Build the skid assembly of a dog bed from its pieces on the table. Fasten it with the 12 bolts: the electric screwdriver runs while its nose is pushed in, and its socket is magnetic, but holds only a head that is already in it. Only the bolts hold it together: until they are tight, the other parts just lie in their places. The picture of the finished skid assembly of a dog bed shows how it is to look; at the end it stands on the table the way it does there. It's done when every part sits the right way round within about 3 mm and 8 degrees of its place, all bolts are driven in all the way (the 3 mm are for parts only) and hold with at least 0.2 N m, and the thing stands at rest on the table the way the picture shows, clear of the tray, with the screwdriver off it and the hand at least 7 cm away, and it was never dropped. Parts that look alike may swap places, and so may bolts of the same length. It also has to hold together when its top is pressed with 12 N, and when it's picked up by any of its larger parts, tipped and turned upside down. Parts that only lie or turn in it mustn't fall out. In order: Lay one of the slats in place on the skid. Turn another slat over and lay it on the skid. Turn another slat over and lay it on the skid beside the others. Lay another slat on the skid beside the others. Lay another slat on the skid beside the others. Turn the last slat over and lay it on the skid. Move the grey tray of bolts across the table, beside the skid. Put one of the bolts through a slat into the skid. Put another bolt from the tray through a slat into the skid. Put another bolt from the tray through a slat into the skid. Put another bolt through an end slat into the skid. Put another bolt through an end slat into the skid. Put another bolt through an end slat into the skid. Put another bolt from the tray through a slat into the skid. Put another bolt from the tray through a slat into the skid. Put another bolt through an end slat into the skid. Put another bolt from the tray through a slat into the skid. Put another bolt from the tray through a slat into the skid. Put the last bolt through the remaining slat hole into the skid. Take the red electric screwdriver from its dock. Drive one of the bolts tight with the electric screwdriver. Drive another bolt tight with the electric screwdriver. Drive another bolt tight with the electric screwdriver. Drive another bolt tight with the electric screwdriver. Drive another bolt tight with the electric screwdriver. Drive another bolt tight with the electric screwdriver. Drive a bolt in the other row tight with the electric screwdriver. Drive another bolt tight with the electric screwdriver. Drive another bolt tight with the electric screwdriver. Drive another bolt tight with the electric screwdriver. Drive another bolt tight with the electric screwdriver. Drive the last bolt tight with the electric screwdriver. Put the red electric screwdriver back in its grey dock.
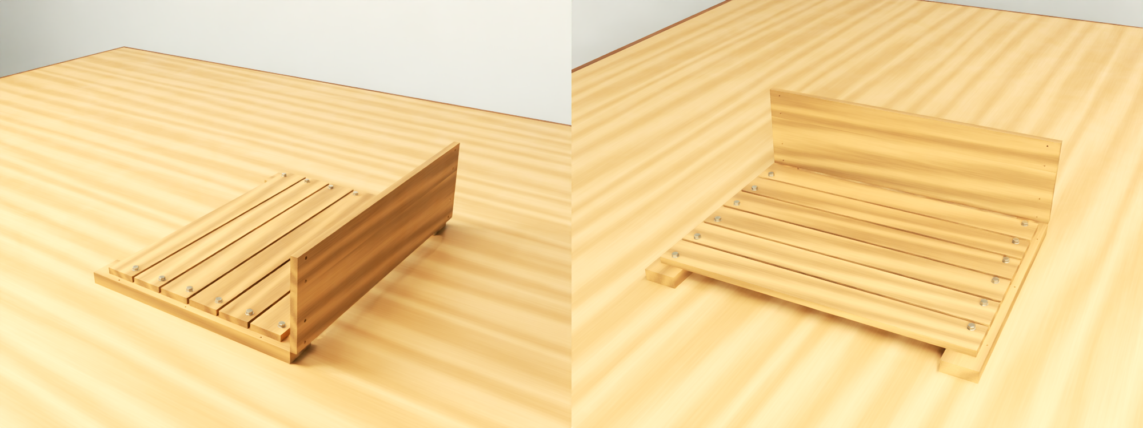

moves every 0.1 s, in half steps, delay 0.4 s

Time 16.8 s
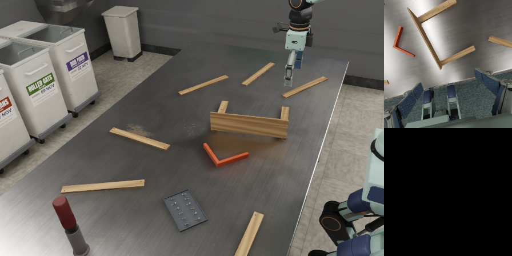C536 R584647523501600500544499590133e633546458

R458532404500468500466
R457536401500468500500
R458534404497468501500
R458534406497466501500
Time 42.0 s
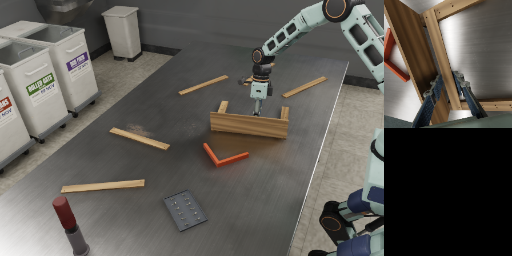C536 R555702532492597477527525593035e608577501

R542486558503480484500
R545488566504474480512
R550492572506472477500
R553498575508470477500
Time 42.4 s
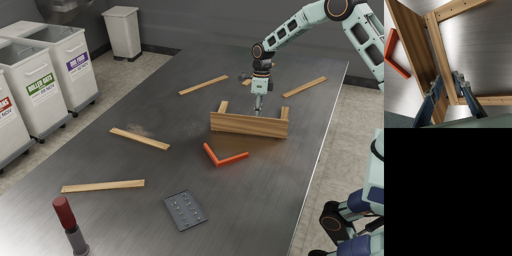C536 R557698535494597477524524594035e609576501

R555500575510470478500
R555500575510470478500
R555500575511468479500
R553504575511468480500
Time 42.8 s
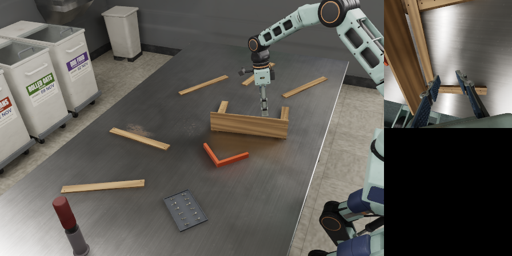C536 R568696552515597482507517598047e605584505

R554504573513470481500
R553504575515470482500
R551504574516468482500
R550506572516468482500
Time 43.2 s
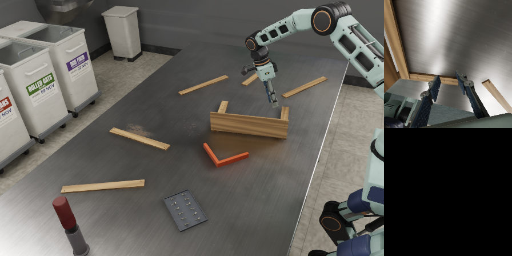C536 R580696568533594494486511598047e603591508

R549510567516470484500
R545514566515472486500
R540518558515474488500
R530520548511478491500
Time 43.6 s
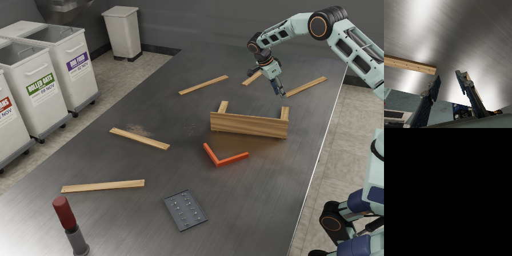C536 R591697584544589512465505594047e602594509

R520522530508484494500
R508522513
R500516500
hold
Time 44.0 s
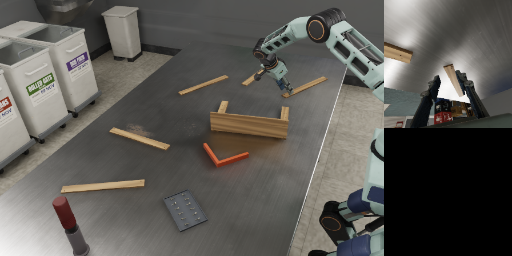C536 R600700595548583527450501586047e601596510

hold
hold
hold
hold
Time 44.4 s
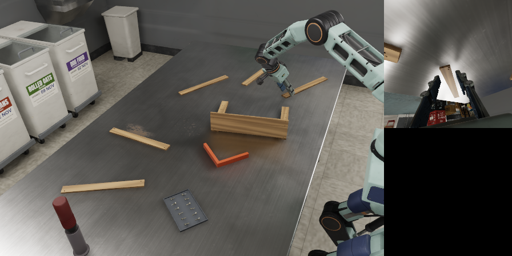C536 R601704598548582532445500584047e601598511

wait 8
R500504500
R500508500
R500510500
R502510501
R503510499
R501510498
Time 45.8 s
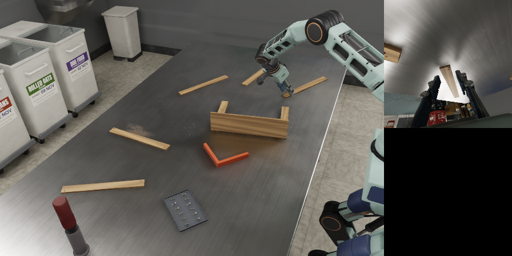C536 R601704598548582532445499584047e600598511

R500510500
R500500500
hold
hold
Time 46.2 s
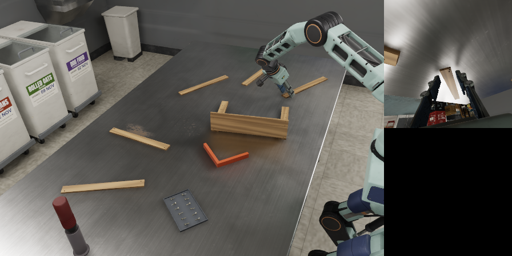C536 R602706597548582532445499584047e600599511

hold
hold
hold
R500500500500500500469
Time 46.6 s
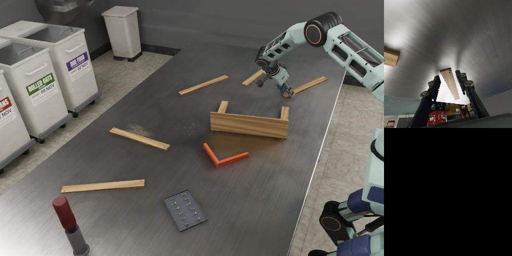C536 R601706597548582532445499584047e600599511

hold
hold
hold
hold
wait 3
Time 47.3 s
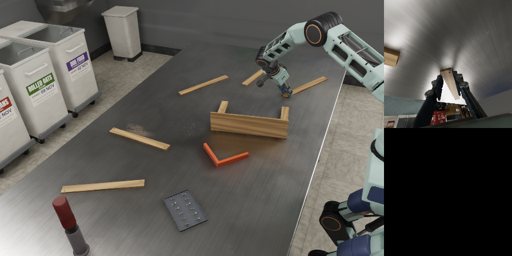C536 R601706597548582532445499584031e600599511

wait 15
R500494500
R500484500
R498462499499500502500
R492440497496500507500
R488422492492500512500
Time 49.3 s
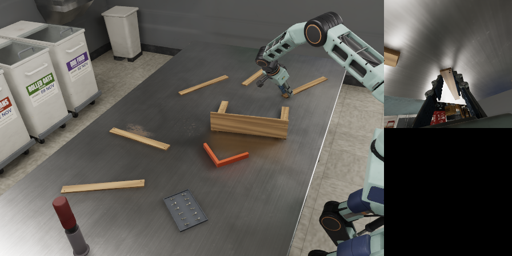C536 R601706597548582532445499584030e600599511

R485410487488502517500
R482406484486502523500
R478406484482500528500
R474416483480500529500
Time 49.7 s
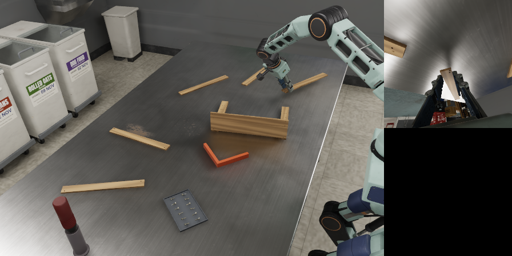C536 R600694597544585530445499584030e604590509

R470422482479500531500
R471428480479500531500
R472432478479500531500
R471438480479500531500
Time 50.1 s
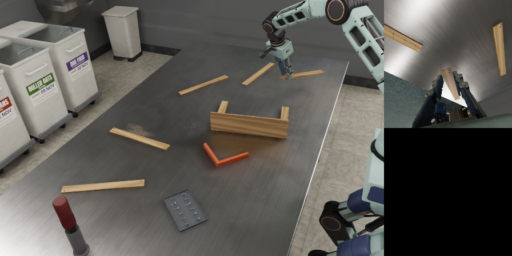C536 R595675593527595519446499584030e616580507

R472440482479500531500
R474444483478500533500
R472448482478500533500
R472452482479500531500
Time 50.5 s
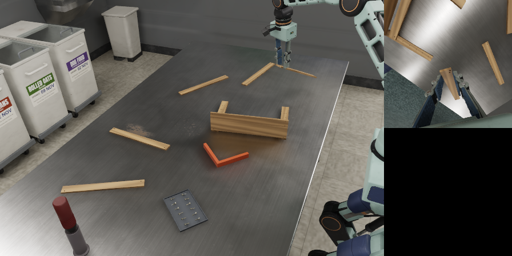C536 R590661589507600506446499584030e623577508

R473454485479500531500
R474456483479500531500
R473460480479500531500
R472462478481500532500
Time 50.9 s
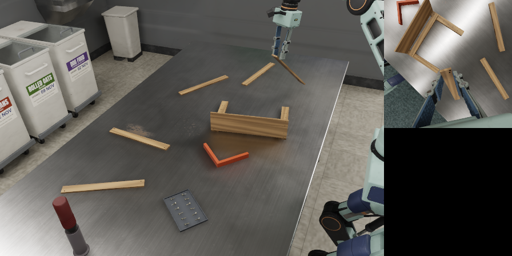C536 R583648585481597489446499584030e631579512

R473464480481500532500
R475468481479500531500
R472474482478500533500
R472476482478500533500
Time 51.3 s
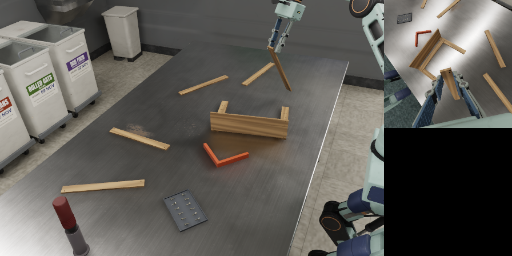C536 R577639581459588475446499584030e636583516

R473478480479500531500
R473486480479500531500
R475496481481500532500
R476508484482500530500
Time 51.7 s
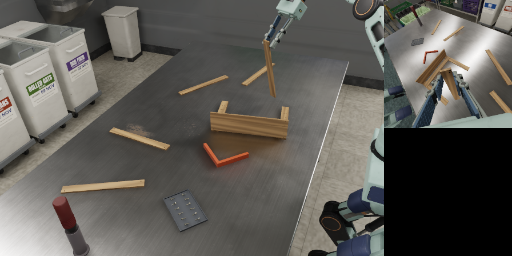C536 R572632577440571463447500585030e640588519

R479520487483500526500
R482534490487500521500
R488542492490500516500
R494538494495500509500
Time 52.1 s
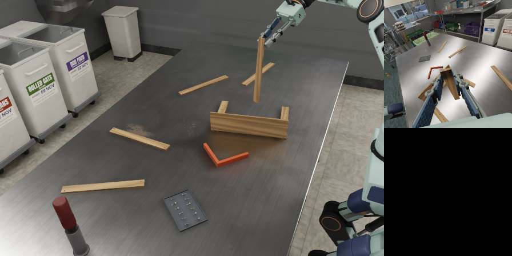C536 R566631573426549454447500585030e646592522

R499528497
R500516500
hold
R500502500
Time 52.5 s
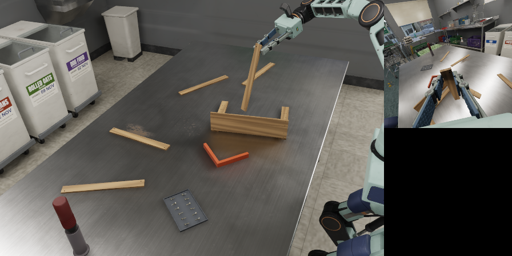C536 R564638571421536450446500584030e648597524

hold
hold
hold
hold
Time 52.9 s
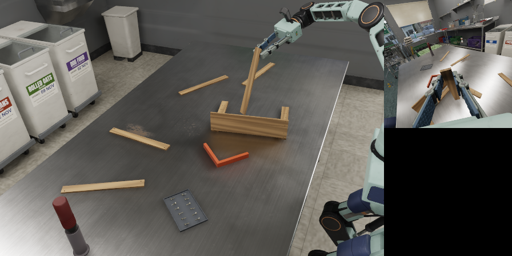C536 R563641571421536450447500584030e649599525

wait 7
R500504500
R502514501
R507522504501502498500
R517524512505502491500
R530520518512500483500
R539518523517500474500
R548524527519500468500
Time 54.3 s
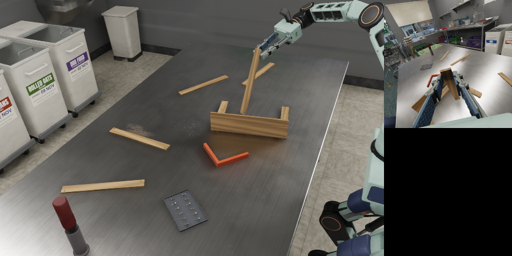C536 R564642571421537450446500584030e649599525

R551530530520500467500
R551536532520500465500
R545542530520500465500
R543548529520500465500
